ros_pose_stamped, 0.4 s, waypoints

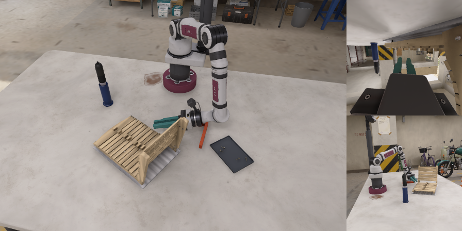R 372 -17 73, 20 -95 -22, 98 18 11, 12. Camera 993 191 765, -69 -16 -70, -22 98 -1
pose: {position: {x: 0.3719, y: -0.0166, z: 0.0729}, orientation: {x: 0.526, y: 0.578, z: -0.366, w: 0.506}}
gripper: {position: 0.0121}

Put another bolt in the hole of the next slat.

pose: {position: {x: 0.3692, y: 0.0393, z: 0.0803}, orientation: {x: 0.727, y: 0.420, z: -0.285, w: 0.463}}
gripper: {position: 0.0102}
